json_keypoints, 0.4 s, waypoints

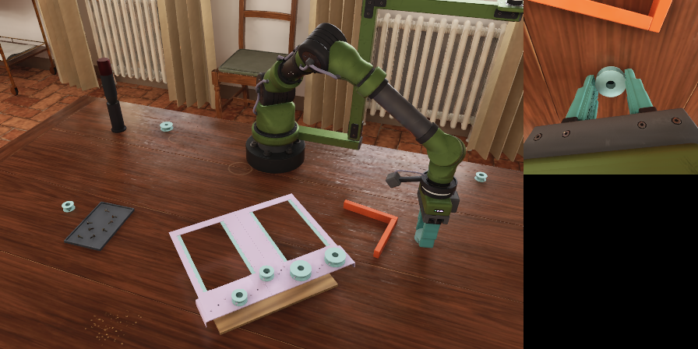R 224 430 789, 0 1 -100, -98 -21 0, 40. Camera 1028 359 1478, -76 -30 -58, -35 93 -1
{"arm": {"points": [223.6, 428.6, 908.6, 252.9, 436.1, 788.6, 194.3, 423.2, 788.5]}}

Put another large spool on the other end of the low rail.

{"arm": {"points": [286.3, 372.3, 1016.2, 314.8, 378.9, 896.3, 258.1, 367.2, 896.2]}}
